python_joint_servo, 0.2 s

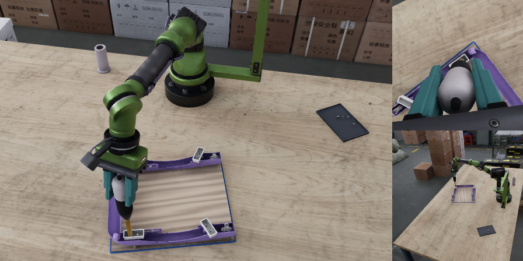R joints -15 48 -38 50 4 85 153, 610 -27 215, 29 -5 -96, -20 -98 -1, 36. Camera 1114 230 961, -69 -13 -71, -18 98 0
arm.servo_j([-0.256, 0.843, -0.663, 0.874, 0.062, 1.484, 2.678])
arm.gripper.move(0.036)

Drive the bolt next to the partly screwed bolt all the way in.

arm.servo_j([-0.257, 0.850, -0.661, 0.881, 0.068, 1.469, 2.683])
arm.gripper.move(0.000)
